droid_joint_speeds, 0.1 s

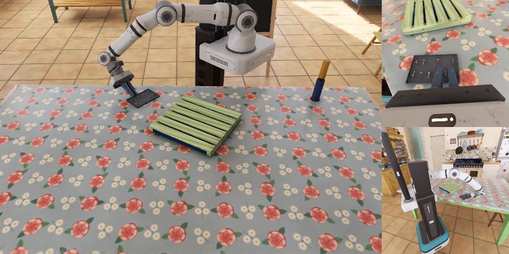R joints 125 77 53 39 89 37, -169 -569 792, 78 5 -62, 6 -100 0, 12. Torso joints 518. Base. Camera 957 -1316 1672, -54 55 -64, 72 69 0

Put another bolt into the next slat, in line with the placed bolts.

[0.01, 0.02, -0.01, 0.00, 0.00, -0.01, 0.89, 0.000, 0.000, 0.000, 0.00]
